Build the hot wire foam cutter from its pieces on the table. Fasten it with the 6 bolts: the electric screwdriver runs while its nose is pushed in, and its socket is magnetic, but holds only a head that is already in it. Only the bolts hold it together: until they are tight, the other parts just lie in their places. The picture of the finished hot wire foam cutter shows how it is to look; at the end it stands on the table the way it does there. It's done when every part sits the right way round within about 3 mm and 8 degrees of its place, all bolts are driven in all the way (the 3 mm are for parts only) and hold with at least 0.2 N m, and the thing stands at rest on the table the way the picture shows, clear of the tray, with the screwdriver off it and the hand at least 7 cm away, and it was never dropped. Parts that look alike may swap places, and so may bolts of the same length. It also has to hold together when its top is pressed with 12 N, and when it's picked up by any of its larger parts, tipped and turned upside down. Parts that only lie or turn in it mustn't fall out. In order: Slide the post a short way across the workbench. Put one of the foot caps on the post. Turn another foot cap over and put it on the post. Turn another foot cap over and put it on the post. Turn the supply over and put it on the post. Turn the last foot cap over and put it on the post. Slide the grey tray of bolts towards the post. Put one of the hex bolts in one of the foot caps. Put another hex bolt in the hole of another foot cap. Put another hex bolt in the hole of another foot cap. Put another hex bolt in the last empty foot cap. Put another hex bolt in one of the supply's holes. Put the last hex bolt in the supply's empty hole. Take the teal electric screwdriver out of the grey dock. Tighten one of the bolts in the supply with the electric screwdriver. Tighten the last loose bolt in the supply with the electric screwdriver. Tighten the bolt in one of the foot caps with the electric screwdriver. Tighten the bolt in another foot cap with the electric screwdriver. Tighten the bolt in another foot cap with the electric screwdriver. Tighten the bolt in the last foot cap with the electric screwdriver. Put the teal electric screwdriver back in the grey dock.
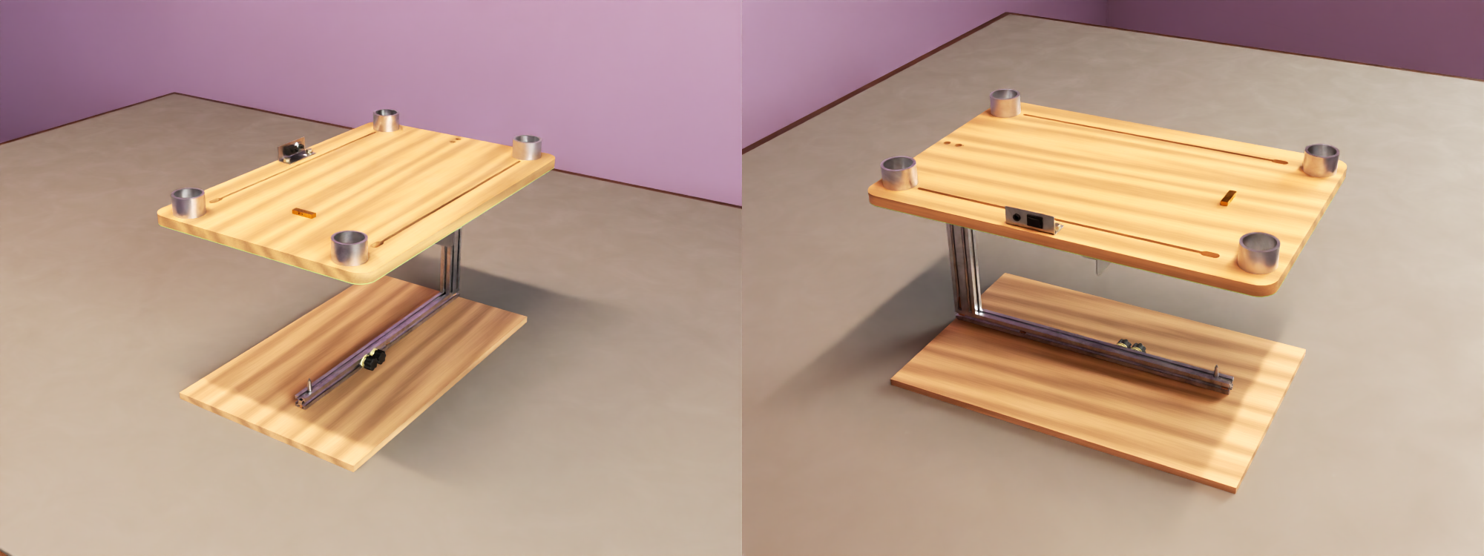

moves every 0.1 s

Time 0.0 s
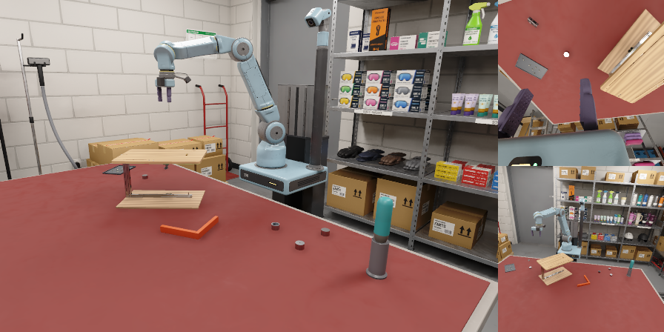C515 R412527613500600500567500426072e490470635

hold
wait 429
R500498500
R500492500e500492500
R500485500e500484500
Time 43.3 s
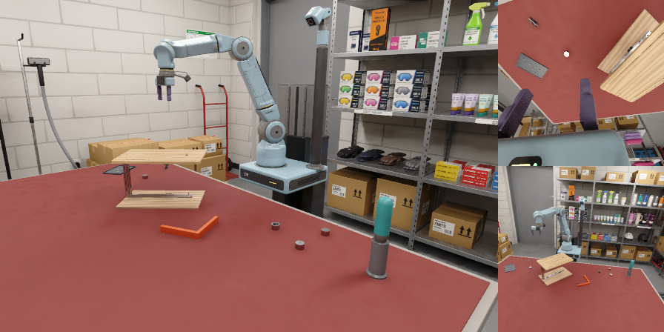C515 R412525613500600500567500426072e490469635

R500479500e500477500
R500475500e500473500
R500471500e500469500
R500468500e500465500
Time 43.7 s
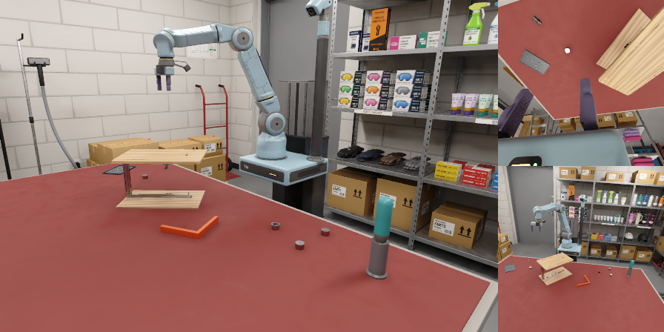C515 R412512613500600500567500426072e490459635

R500466500e499460500
R500467500e499457499
R499471500e498455499
R499475499e497455499
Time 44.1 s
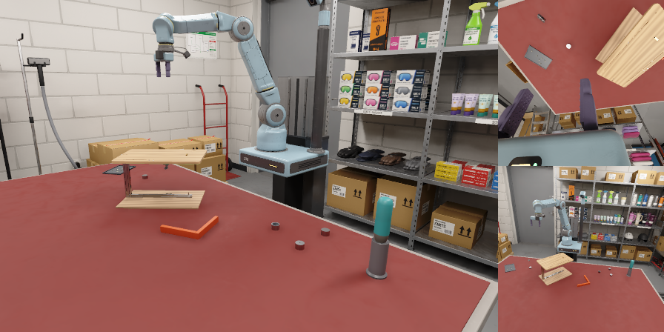C515 R412499613500600500567500426072e491449635

R499480500e497457499
R500486500e498463499
R500493500e498471499
Re498481499
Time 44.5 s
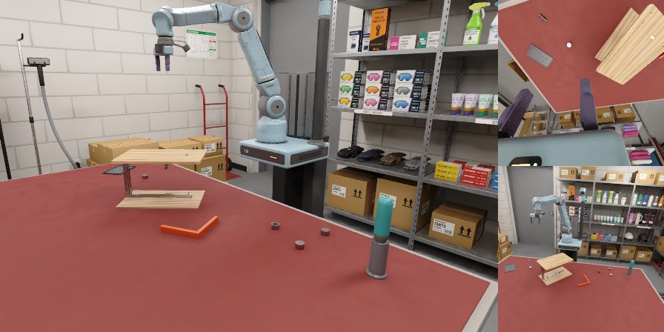C515 R412493613500600500567500426072e490439635

hold
hold
R500499500
hold
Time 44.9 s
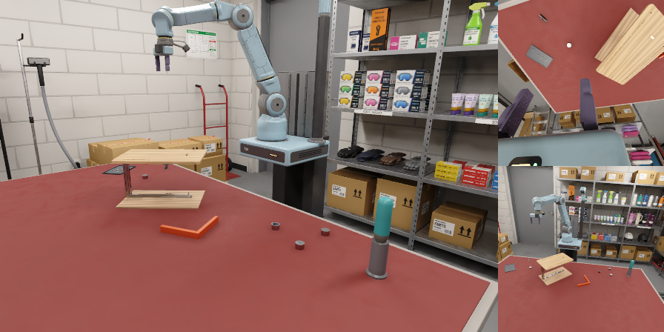C515 R412494613500600500567500426072e490436635

hold
hold
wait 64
R500500500500500500495
R503502497498499497500
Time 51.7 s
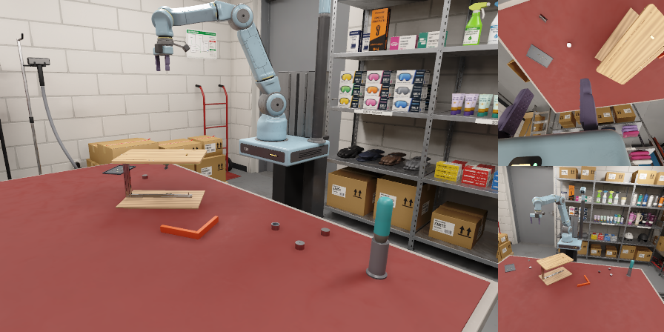C515 R412493613501600499567499426066e490436635

R507505493496497493490
R510513490493496487500
R513520488490494482495
R515526487486494478500
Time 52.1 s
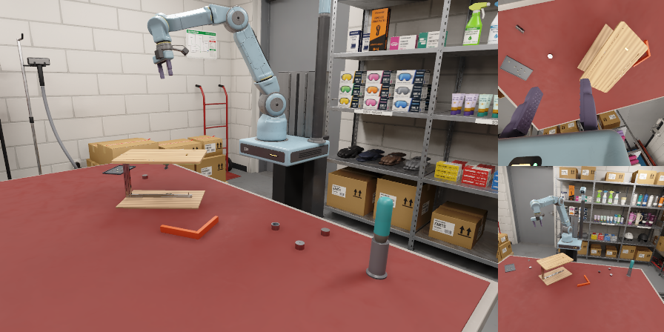C515 R416499609518598490569480431056e485439635

R517530485482494476495
R518532484480496476500
R519532484479498476496
R519532483478501477500
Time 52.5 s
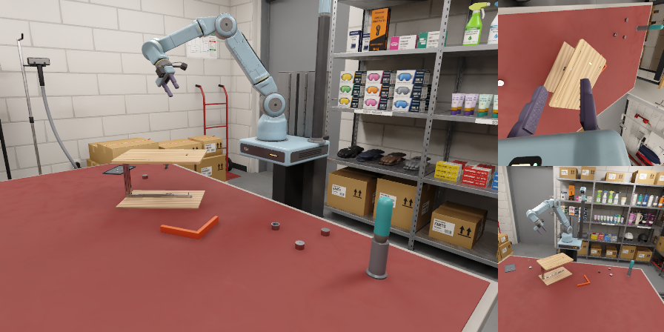C515 R425514601555575462556434450047e472445637

R518533482477504478495
R517535482476508480500
R516538482476511481497
R515541482478514483500
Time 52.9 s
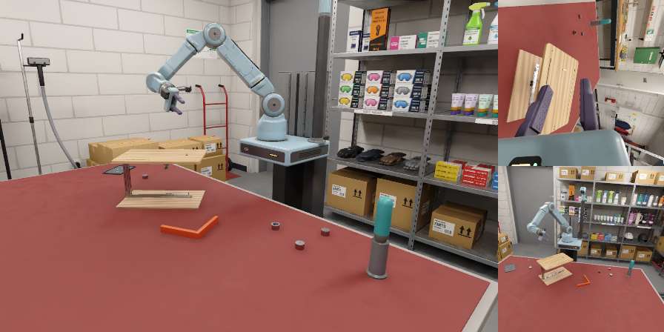C515 R432529593565538434528408474040e460455642

R514543482480517485500
R513544483482520488500
R512544483485521490500e473533501
R512547483489521491500
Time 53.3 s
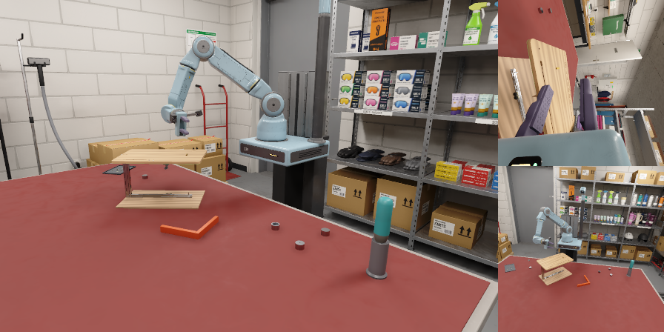C515 R437548585546508412507400494040e447468644

R511548483493520493500
R509543487496517495500
R508537489498512497500
R507527492499508499500
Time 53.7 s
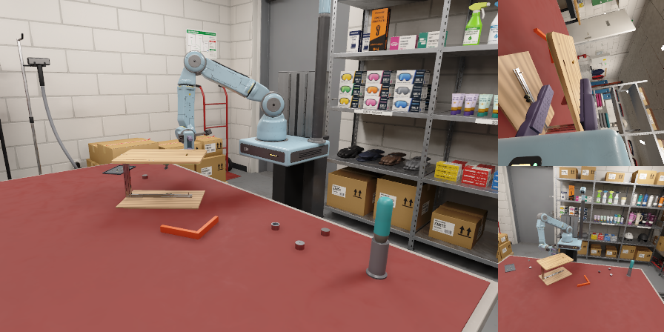C515 R440566580526500404500400500040e437484644

R506518495
R503509498
hold
hold
hold
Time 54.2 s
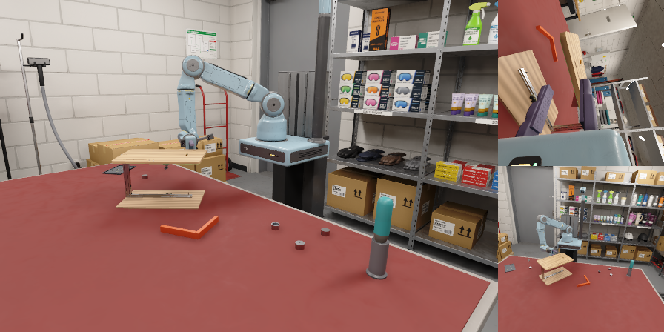C515 R441569579525500403500400500040e435489643

hold
hold
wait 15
R501500499500501500496
R502500493
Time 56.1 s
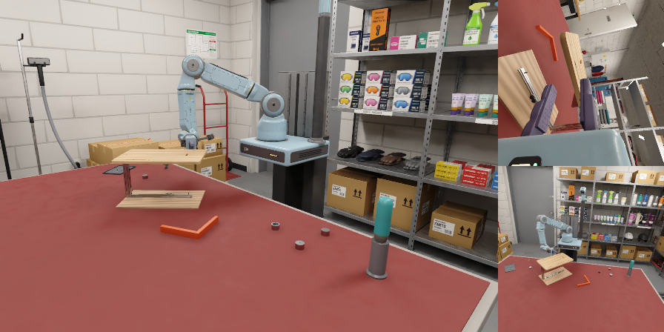C515 R442569578524500403500400500036e435489643

R504501487500500500494
R506501481
R506501479500500499494
R505502483
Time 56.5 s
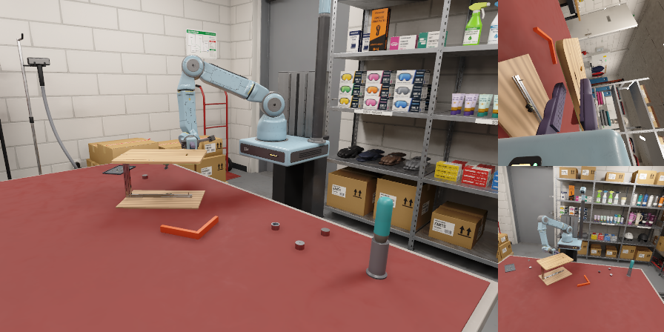C515 R444569570524500403499400500022e436489637

R504503489500500500500
R502502495
hold
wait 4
R500501500
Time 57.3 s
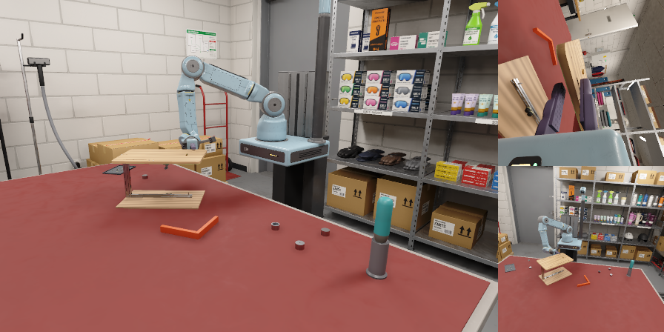C515 R445570568524500403500400500022e435490635

R500502500
hold
R500501500
R500501500
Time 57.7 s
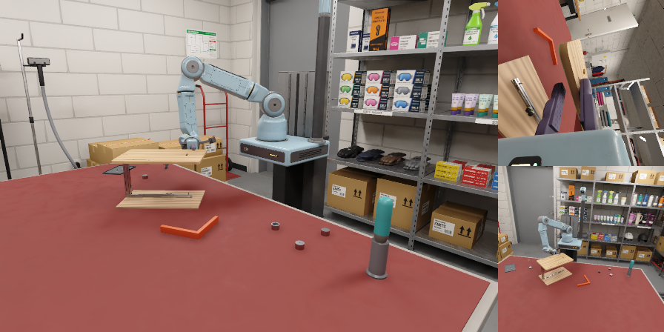C515 R445571568524500403500400500022e435491635

R500502500
R500502500
R500502500
R500500500
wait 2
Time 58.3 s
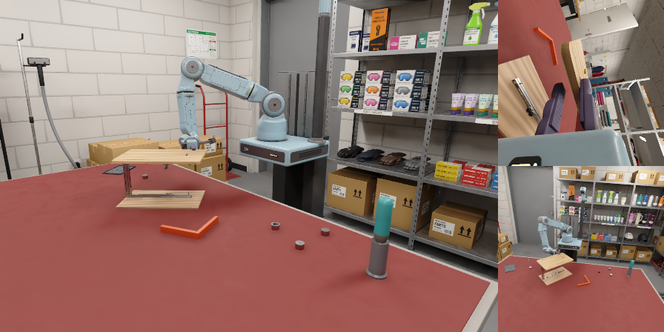C515 R445571568524500403500400500022e435491635

hold
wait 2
R500500500500500500478
hold
hold
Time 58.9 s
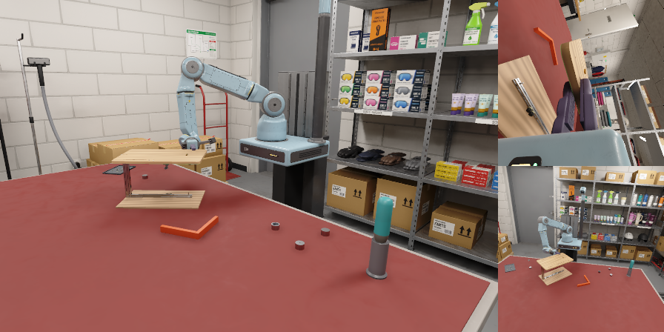C515 R445571568524500403500400500008e435491635

hold
hold
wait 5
R501499501
R502498502
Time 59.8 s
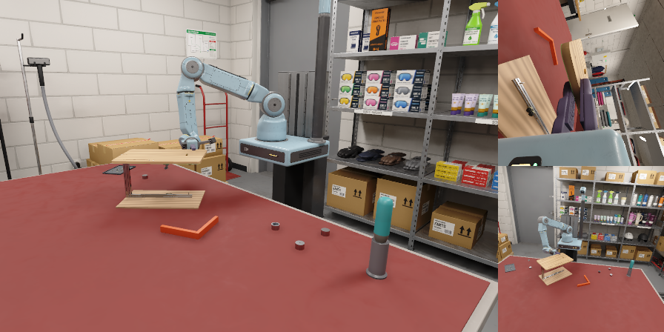C515 R445571568524500403500400500008e435491635

R504497504
R508498507
R511499511
R513499513
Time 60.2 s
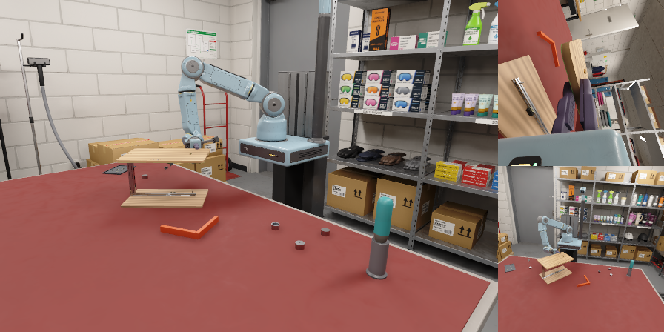C515 R448571572524500403500400500008e435491637

R513498513
R512498511
R509499507
R505501504
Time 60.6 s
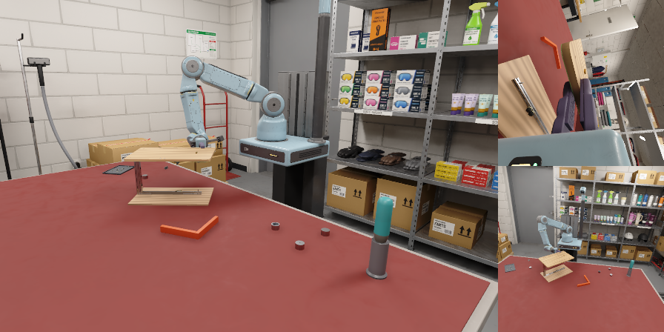C515 R453571576524500403500400500008e435490640

R502502503
hold
hold
hold
hold
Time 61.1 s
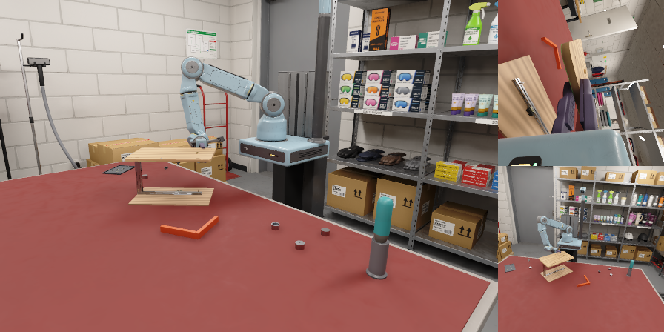C515 R453571576524500403500400500008e434491641

R500499500500500500515
R500499500500500500514
hold
hold
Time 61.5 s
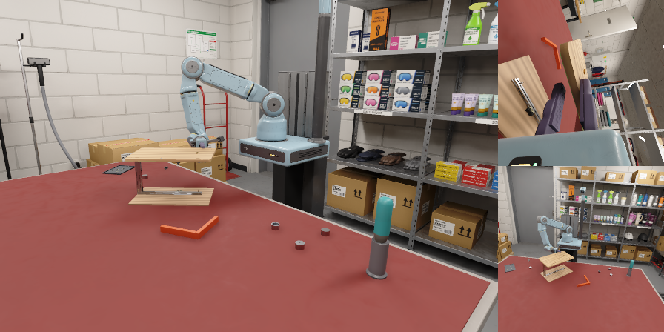C515 R453571576524500403500400500022e435491641

hold
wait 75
R500500501500500500508
R499498504
R498495508500500500510
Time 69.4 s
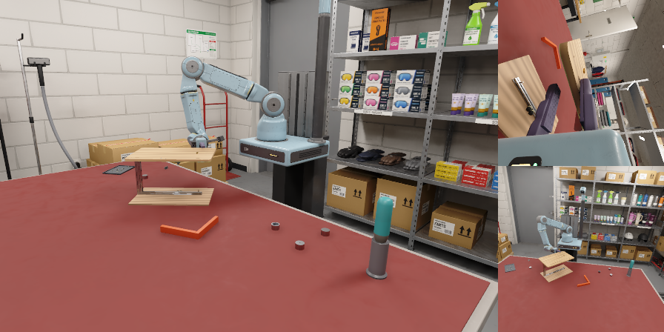C515 R453570577524500403500400500033e435491642

R496495516
R494496522500500500503
R494495522
R496490516
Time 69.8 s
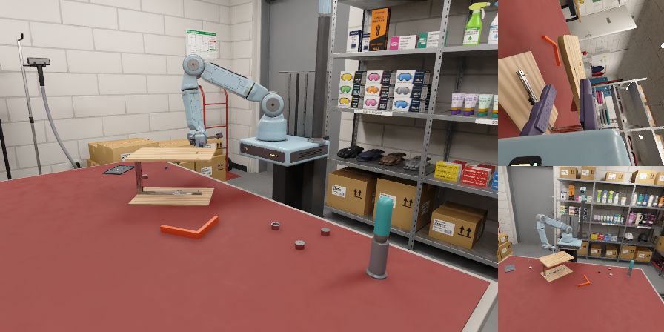C515 R451568586524500403500400500036e436488648

R500482506500498500500
R503473498501497500500
R507463492501496500500
R510456488501494499505
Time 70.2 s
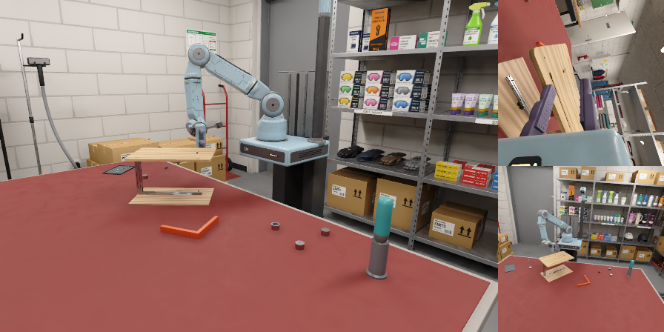C515 R453554585529501404500400499036e442476648

R513455484502490499500
R518458479504485500500
R525463476506480500500
R530469473508476501500
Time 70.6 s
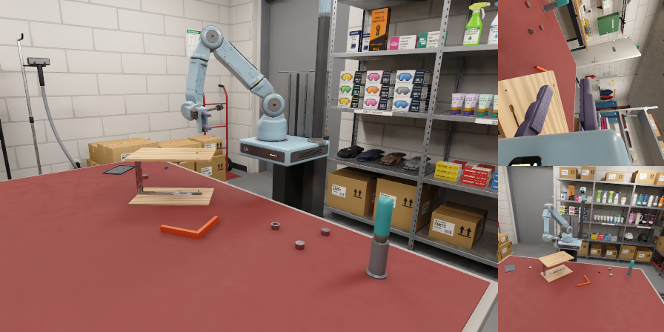C515 R462537575552508415500400491041e456458639

R530480469511473502500
R530491466512471504500e520491461
R530500466513471506500
R530506467513472508500
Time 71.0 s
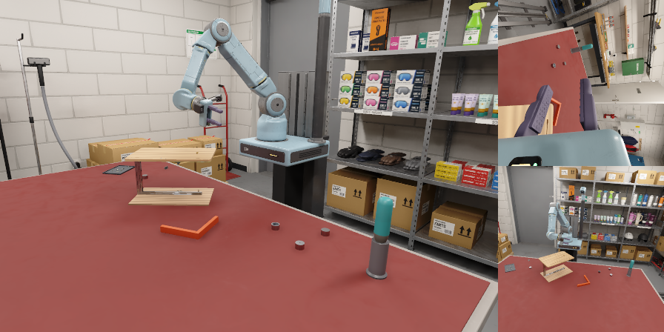C515 R473533562578523442511403477041e466453623

R528513467513473511500
R527519465513474513504
R527523466513476515500
R526525467511478517500
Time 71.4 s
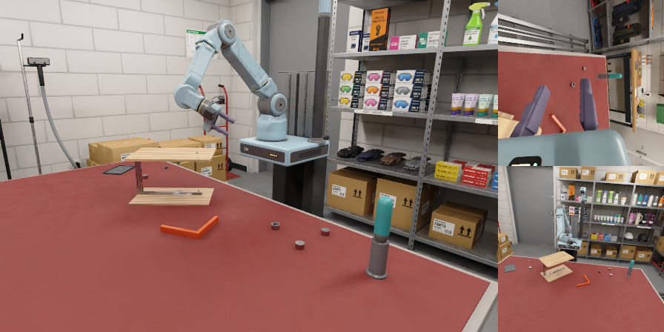C515 R486542546586550487544416468045e471458604

R525526467509479519500
R524528468507481520500
R524530467504483520500
R524531467502484520500
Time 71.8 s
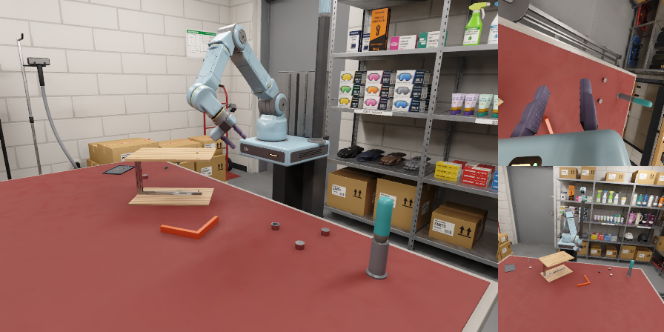C515 R497555531567573515574436477045e482465584

R523532466501486520503
R521533466498488520500
R520534466496488519495
R520534467495489518500e539519472
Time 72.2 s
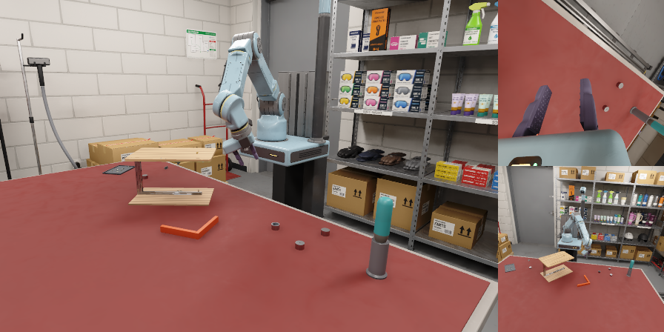C515 R506569516540589524592461495044e497473569

R520535468493491517500
R520535468491492516500
R519535467490492514500
R520535466489493513500
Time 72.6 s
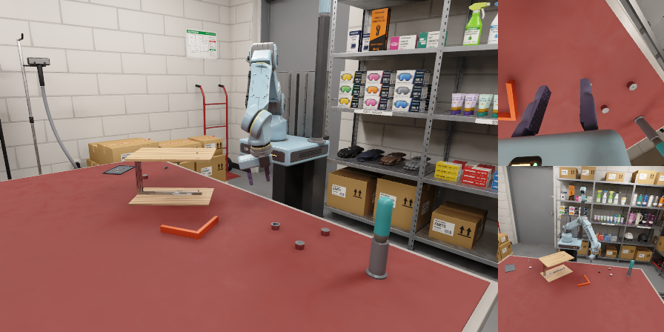C515 R514584501515598516598483511044e512483558

R519535465489494511500
R518534466489494509500
R516531471491496507500
R514525477494498505500
